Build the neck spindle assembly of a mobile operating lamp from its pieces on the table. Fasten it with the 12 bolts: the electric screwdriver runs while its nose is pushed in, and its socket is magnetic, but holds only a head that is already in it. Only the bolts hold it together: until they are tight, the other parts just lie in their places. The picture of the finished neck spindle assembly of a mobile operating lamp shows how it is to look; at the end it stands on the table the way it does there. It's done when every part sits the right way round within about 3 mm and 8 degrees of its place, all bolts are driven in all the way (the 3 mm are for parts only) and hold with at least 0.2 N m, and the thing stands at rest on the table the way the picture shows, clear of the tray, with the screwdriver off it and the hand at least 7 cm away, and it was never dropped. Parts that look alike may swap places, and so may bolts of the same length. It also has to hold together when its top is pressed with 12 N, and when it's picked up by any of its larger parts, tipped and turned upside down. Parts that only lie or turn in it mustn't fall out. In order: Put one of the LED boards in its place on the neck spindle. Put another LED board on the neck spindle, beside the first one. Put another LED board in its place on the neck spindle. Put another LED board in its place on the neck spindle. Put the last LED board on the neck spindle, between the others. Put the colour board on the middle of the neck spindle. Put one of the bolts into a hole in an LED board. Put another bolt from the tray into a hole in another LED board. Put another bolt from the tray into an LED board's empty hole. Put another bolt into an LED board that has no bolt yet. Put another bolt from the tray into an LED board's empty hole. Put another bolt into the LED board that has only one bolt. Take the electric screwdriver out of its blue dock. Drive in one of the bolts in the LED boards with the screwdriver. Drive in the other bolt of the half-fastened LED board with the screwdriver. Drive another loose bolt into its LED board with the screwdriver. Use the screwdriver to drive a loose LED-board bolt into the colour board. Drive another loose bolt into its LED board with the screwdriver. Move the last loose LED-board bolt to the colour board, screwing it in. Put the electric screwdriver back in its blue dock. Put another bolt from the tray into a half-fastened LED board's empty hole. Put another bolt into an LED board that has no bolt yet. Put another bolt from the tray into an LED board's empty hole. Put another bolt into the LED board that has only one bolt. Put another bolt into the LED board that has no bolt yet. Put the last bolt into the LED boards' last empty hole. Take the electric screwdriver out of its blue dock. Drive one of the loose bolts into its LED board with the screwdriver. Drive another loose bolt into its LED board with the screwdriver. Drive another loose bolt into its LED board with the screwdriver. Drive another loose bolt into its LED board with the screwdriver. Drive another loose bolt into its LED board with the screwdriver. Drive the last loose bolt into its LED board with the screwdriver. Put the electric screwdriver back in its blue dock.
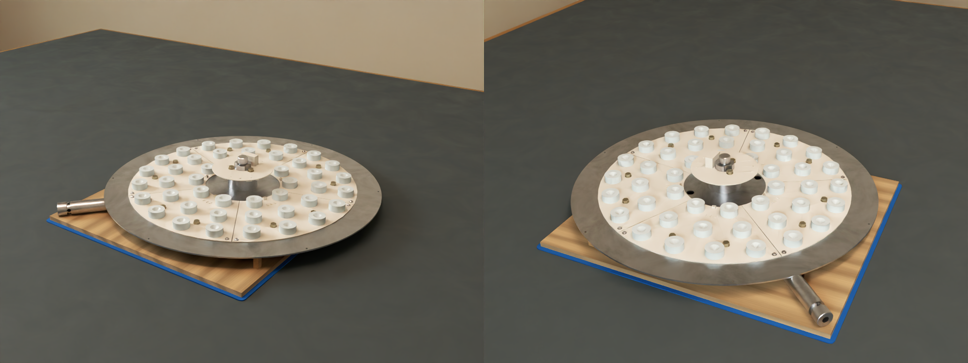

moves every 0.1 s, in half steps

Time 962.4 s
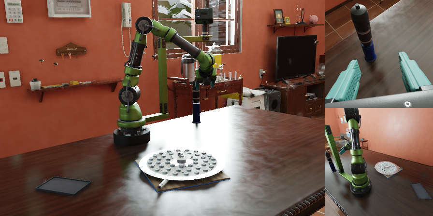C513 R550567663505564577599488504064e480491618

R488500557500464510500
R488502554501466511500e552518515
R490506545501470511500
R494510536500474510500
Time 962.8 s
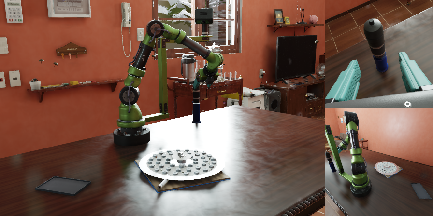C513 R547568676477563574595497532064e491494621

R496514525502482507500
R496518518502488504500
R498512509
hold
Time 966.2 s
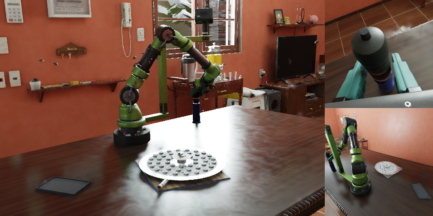C513 R541581692469561573592500540037e502500623

R500500500500500500460
R500500500500500500490
R500500500500500500490
R500500500500500500490
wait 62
R502498501
R503484500
R503464500
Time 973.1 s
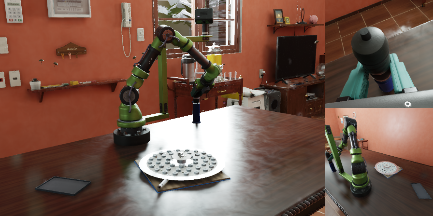C513 R542580692469561573592500540036e502500623

R500438497
R498418496504500501500
R500406490508500503500
R505402484509500505500
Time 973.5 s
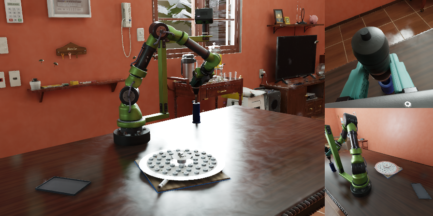C513 R542564691468559574592500539036e495496622

R509406472508504503500
R513416457503508502500
R515440433496514502500
R516468411490520503500
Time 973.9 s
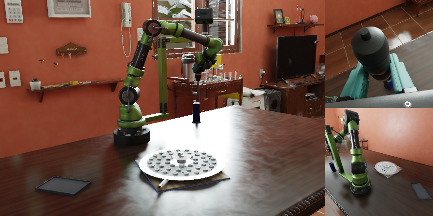C513 R544546681472558577594501534036e487493619

R517490401489524501500
R516500398487524500500
R516504396487524500500
R514506394490524500500
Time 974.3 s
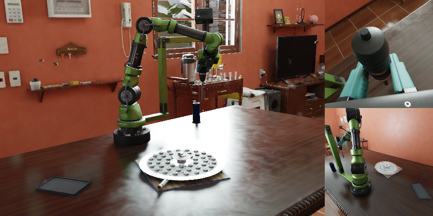C513 R548545659486565575599504515036e480490616

R510506396493524499500
R506506398493524499500
R506508398493526499500
R505508397493526499500
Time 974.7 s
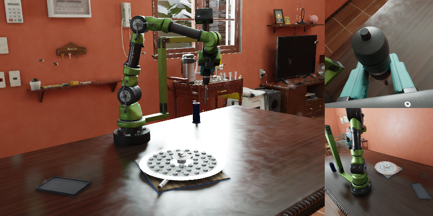C513 R549547636501569573600503496036e476490614

R503510396494524498500
R502514394497524498500
R500518393498526499500
R496520395498526499500
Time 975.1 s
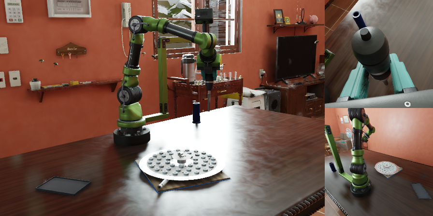C513 R550550613515571569597502477036e476490611

R495520399498526499500
R495518399500524497500
R494516398501524496500
R494514398502526497500
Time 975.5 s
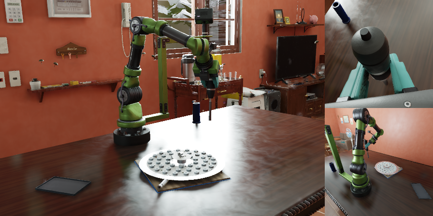C513 R548554590529570565591500459036e478491605

R492516400502526497500
R490522403504524495500
R486524405505524494500
R485526406507524495500
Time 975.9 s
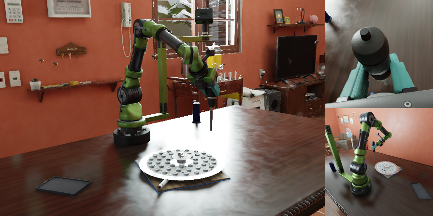C513 R546559568543567560582499443036e481495596

R486530405507524495500
R490534406507524495500
R489536420507520495500
R487538439505516497500
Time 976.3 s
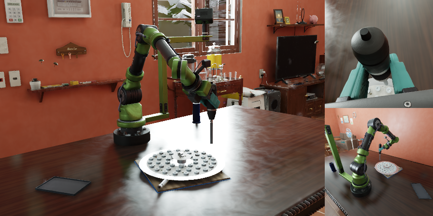C513 R543567549555562555571499430036e484501584

R489534459504510498500
R493528477
R496516492501502498500
R500504497
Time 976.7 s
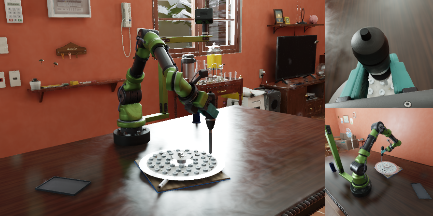C513 R541573543559561554567500426036e485505578

hold
hold
hold
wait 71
R497500498
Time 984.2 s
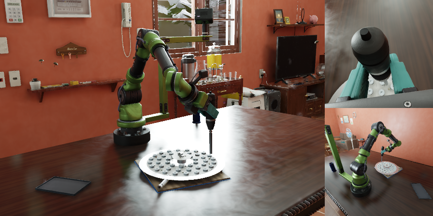C513 R541573543559561553567500426036e485505578

R495504491
R491506485
R491506485
R495506491
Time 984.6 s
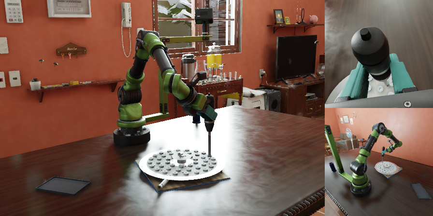C513 R540574540559561553567500426036e485506576

R498504496
R498502499
R498502499
R498504499
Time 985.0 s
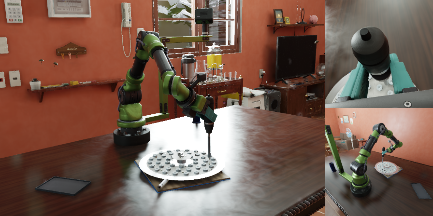C513 R539575540559561553567500426036e485507576

R500510500
R500510500
R498508499
hold
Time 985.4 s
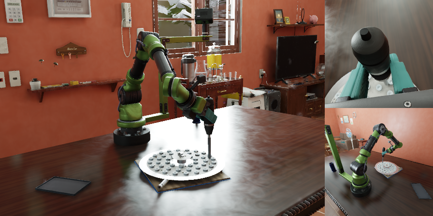C513 R540577539559560554567500426036e485507575

hold
hold
hold
hold
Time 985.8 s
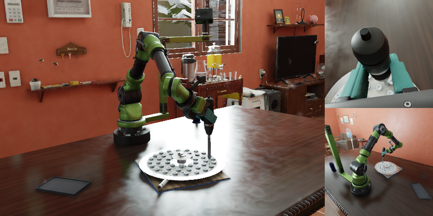C513 R539577539559560554567500426036e485507575

hold
hold
hold
R499504502
R499502502
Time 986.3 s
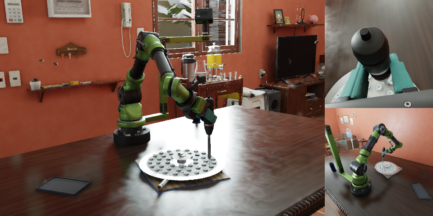C513 R539577539559560554567500426036e485507575

hold
hold
hold
hold
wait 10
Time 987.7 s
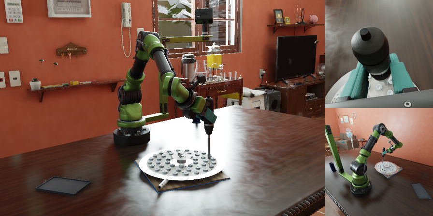C513 R539576539559561553567500426036e485507575

R500506500
R502508501
R502510501
hold
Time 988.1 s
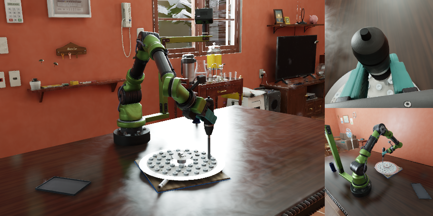C513 R539577539559561553567500426036e486507575

R500508503
hold
R502508501
hold
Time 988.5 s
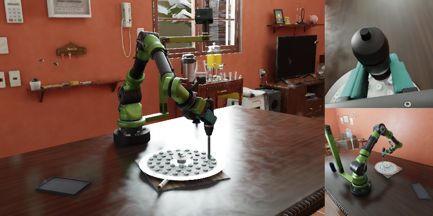C513 R539577539559561553567500426036e486507575

hold
hold
hold
hold
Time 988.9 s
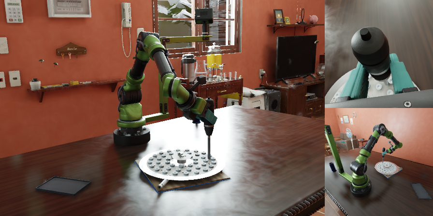C513 R539577539559561553567500426036e486507575

hold
hold
hold
R500508500
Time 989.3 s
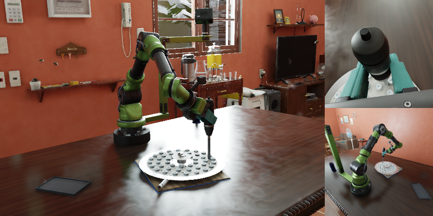C513 R539577539559561553567500426036e486507575

hold
hold
hold
R499508502
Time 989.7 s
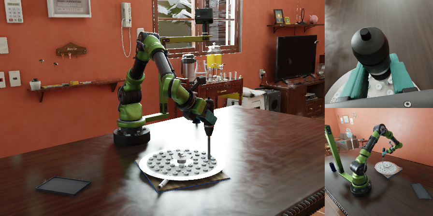C513 R539578539559560554567500426036e486508574

hold
hold
hold
hold
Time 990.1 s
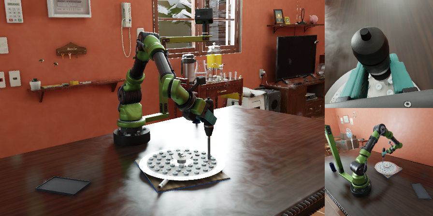C513 R539578539559560554567500426036e486508575

hold
hold
hold
hold
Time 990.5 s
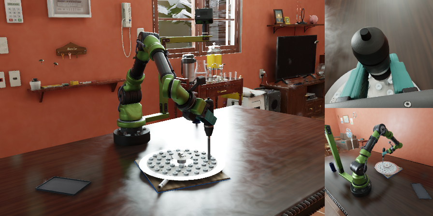C513 R539578539559560554567500426036e486508574

hold
hold
hold
hold
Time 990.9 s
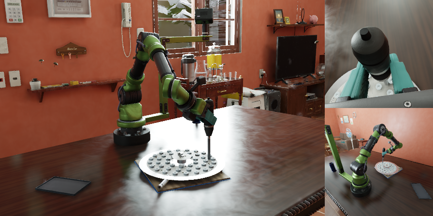C513 R539578539559560554567500426036e486508574

hold
hold
R499502502
hold
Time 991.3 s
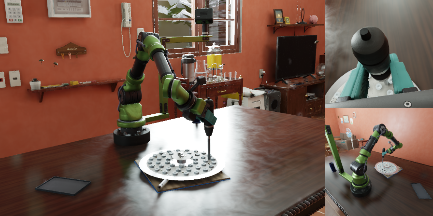C513 R539578539559560554567500426036e486507575

R502502501
R502502501
hold
hold
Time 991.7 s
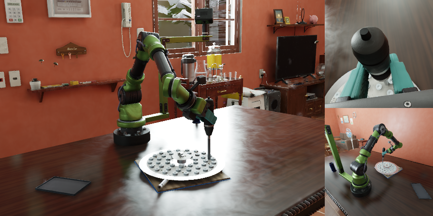C513 R539577539559561553567500426036e486507575

hold
hold
hold
hold
hold
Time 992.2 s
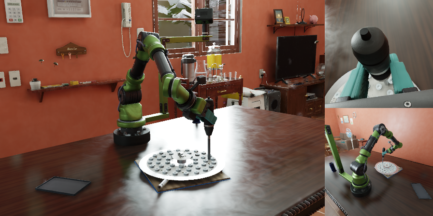C513 R539577539559561553567500426036e486507575

hold
hold
hold
hold
hold
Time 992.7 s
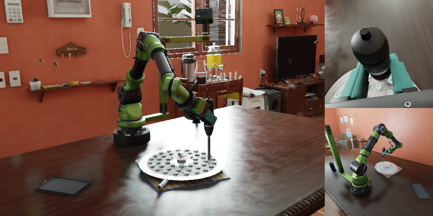C513 R539577539559561553567500426036e486507575

hold
hold
hold
hold
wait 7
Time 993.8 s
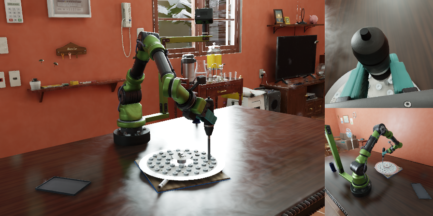C513 R539577539559561553567500426036e486507575

hold
hold
hold
hold
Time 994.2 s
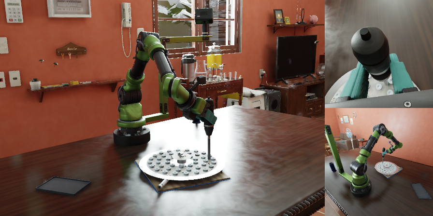C513 R539577539559561553567500426036e486507575

hold
hold
hold
hold
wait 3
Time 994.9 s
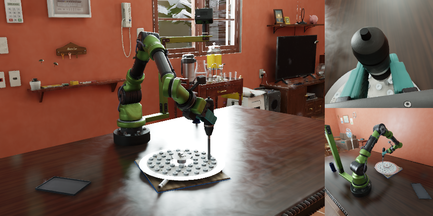C513 R539577539559561553567500426036e486507575

hold
hold
hold
hold
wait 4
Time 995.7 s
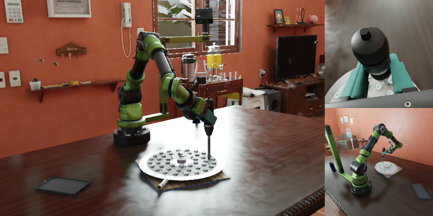C513 R539577539559561553567500426036e486507575

hold
hold
hold
hold
hold
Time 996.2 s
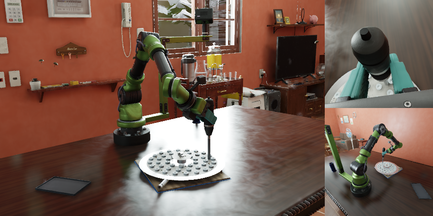C513 R539577539559561553567500426036e486507575

hold
hold
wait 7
R500500500
R500498500
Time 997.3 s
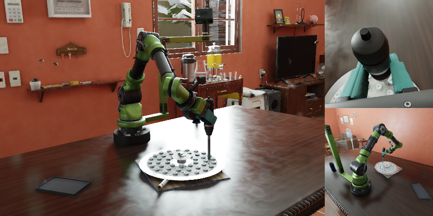C513 R539577539559561553567500426036e486507575

R502496501
R500492500
R500488500
R496486502
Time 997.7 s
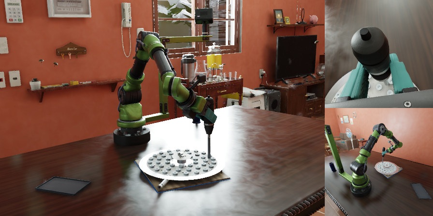C513 R539576539559561553567500426036e485507575

R490486510
R481486521
R468490534
R455494544
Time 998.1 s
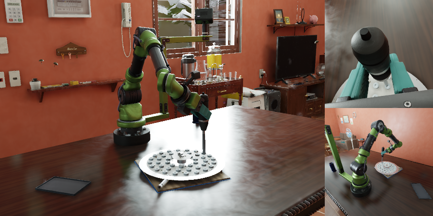C513 R534574545559561553567500426036e483503579

R450498547
R452502549
R458502543
R466502534
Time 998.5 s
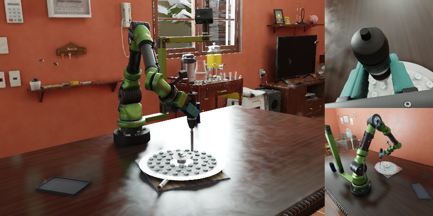C513 R525574554559561553567500426036e477497587

R473504525
R482504514
R491500505
hold
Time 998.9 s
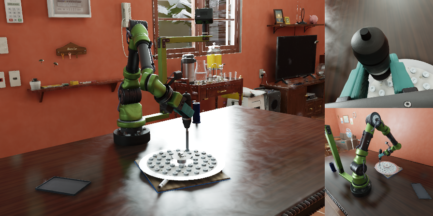C513 R521575558559561553567500426036e475496589

hold
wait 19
R499498502
R492498507
R484498510
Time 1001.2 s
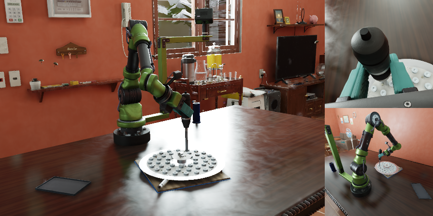C513 R520575559559561553567500426036e474495590

R484500510
R488500509
R495500506
hold
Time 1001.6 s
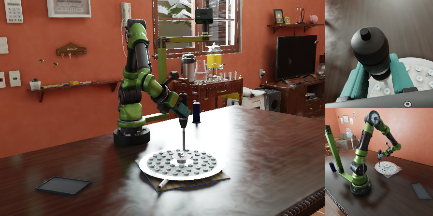C513 R518575560559561553567500426036e473494591

hold
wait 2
R500502500
R501510498
R500512500
